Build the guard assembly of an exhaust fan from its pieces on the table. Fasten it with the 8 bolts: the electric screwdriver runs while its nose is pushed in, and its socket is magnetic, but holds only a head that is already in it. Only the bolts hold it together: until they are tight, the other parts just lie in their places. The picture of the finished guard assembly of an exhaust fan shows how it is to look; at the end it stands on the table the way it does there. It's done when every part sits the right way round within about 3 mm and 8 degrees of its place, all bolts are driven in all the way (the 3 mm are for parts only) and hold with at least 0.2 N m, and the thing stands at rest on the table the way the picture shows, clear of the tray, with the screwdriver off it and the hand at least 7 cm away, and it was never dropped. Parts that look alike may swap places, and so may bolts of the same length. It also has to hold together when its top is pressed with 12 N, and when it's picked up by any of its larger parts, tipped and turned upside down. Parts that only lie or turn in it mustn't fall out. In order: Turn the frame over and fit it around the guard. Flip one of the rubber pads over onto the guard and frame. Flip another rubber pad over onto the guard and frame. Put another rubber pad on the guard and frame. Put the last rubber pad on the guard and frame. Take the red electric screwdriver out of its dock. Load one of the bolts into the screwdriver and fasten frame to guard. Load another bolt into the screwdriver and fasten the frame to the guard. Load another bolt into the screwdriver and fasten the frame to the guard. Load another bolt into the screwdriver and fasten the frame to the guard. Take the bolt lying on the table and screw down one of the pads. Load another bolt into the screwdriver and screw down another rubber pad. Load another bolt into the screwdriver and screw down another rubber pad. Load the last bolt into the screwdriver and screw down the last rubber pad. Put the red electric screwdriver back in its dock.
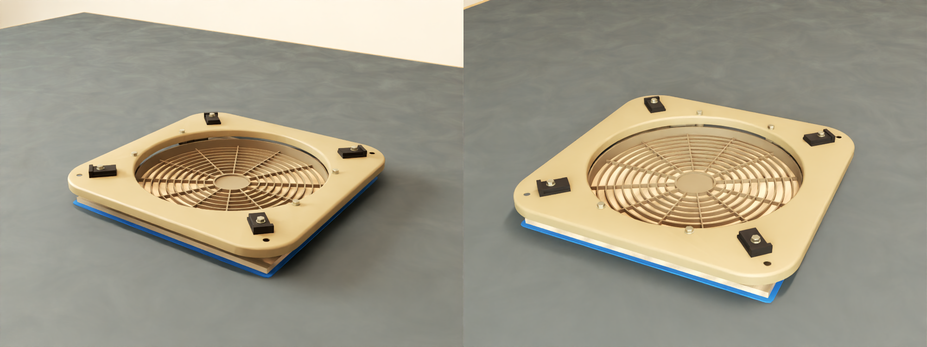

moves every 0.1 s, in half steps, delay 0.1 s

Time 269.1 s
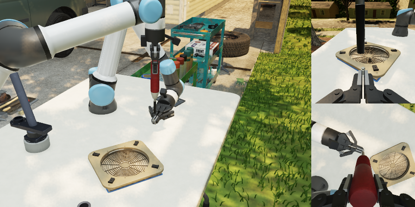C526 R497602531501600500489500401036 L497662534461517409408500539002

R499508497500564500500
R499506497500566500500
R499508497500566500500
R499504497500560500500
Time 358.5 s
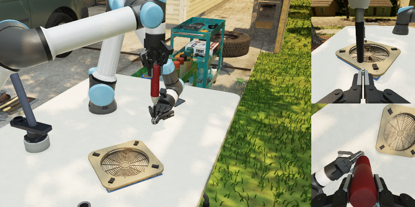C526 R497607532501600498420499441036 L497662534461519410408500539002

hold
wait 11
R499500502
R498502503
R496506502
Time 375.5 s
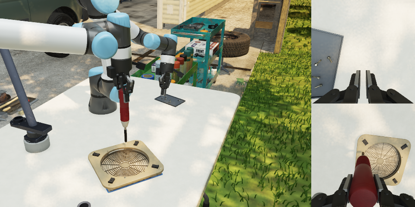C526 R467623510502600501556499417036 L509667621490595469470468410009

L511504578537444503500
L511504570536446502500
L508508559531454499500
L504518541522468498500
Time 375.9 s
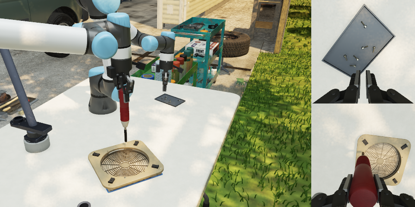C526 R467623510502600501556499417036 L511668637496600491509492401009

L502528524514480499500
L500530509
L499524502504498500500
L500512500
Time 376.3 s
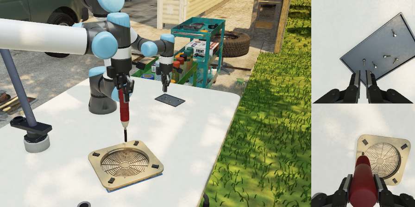C526 R467623510502600501556499417036 L512673642497600499522500402009

hold
hold
hold
hold
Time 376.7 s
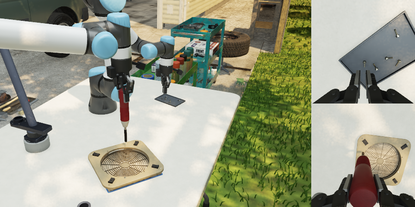C526 R467623510502600501556499417036 L512674642497600500522501402009

hold
hold
hold
hold
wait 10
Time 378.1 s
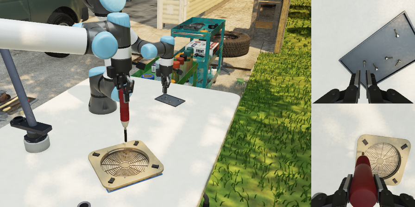C526 R467623510502600501556499417036 L512674642497600500522501402009

hold
hold
hold
hold
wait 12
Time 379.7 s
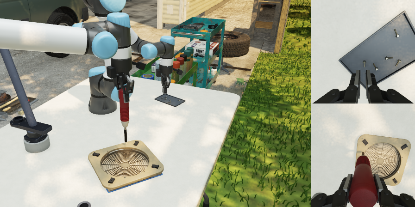C526 R467623510502600501556499417036 L512674642497600500522501402009

hold
hold
hold
hold
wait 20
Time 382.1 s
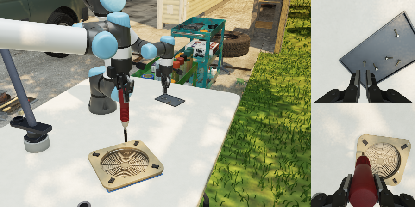C526 R467623510502600501556499417036 L512674642497600500522501402009

hold
hold
hold
hold
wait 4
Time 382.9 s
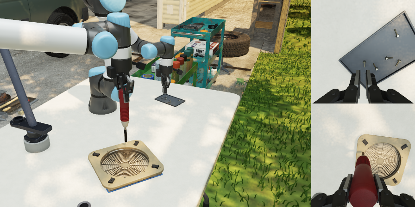C526 R467623510502600501556499417036 L512674642497600500522501402009

hold
hold
hold
hold
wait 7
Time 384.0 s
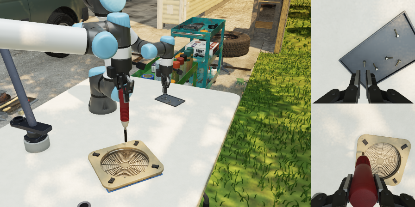C526 R467623510502600501556499417036 L512674642497600500522501402009

hold
hold
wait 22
R498498499 L500502500
R496502500 L499510502498498499500
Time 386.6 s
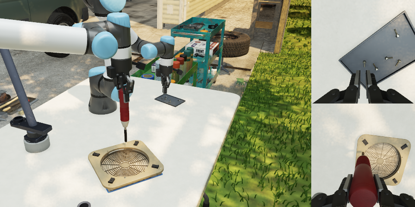C526 R467623510502600501556499417036 L512674642497600500522501402009

R496504500 L498518499
R496506500 L499524497500498500500
R497504498 L501524498501498498500
R498504499 L501520498
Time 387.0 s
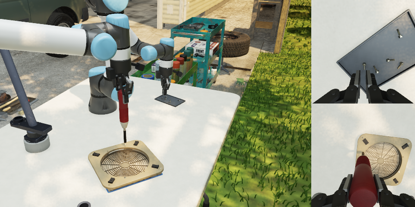C526 R466625510502600501556499417036 L511678642497600499523500403009

L501514498
R500500500 L500510500
R500502500 L500506500
L500502500
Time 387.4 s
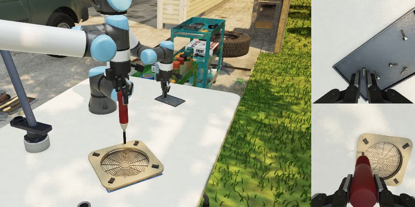C526 R466625510502600501556499417036 L512681642498600499524500403009

R499500502
hold
hold
L500502500499500502491
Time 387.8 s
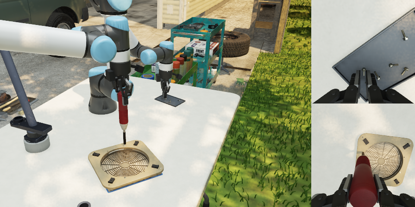C526 R466626510502600500556499417036 L512681642498600500524500403009

hold
L500502500500500500500
hold
hold
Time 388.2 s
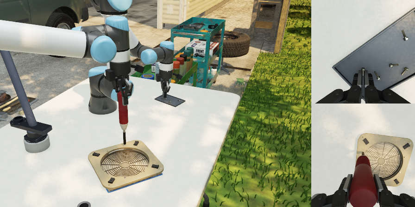C526 R466626510502600500556499417036 L512681642498600499524500403002

hold
hold
L500498500
L498496499
L498490499
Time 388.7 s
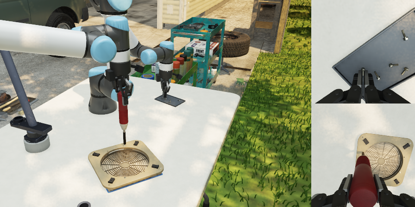C526 R466626510502600501556499417036 L512681642498600499524500403002

L498482499
L498484499
hold
hold
